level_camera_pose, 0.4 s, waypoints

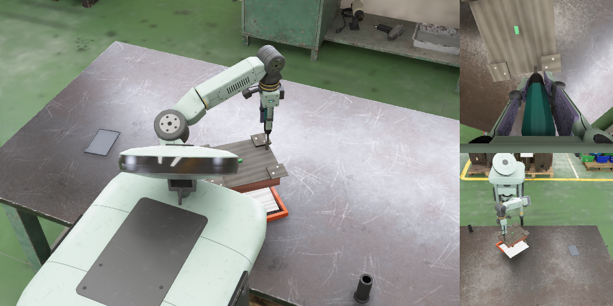R 112 1132 1346, 1 100 2, -13 -2 99, 27. Base. Camera 1448, -1 69 73, 100 1 0
R528783586501600502487498599027 B500500500

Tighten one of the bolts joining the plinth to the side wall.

R528784586501600502488498599000
